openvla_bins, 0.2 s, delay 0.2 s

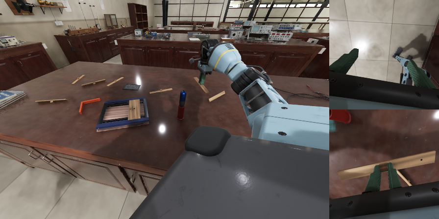R 241 -181 726, 0 76 65, -12 -65 75, 17. L -439 545 -56, 0 75 66, 37 -61 70, 110. Base. Head -49 41. Camera 534, 0 -76 -65

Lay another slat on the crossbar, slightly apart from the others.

128 128 128 128 128 128 1 128 128 128 128 128 128 255 139 135 124 128 128
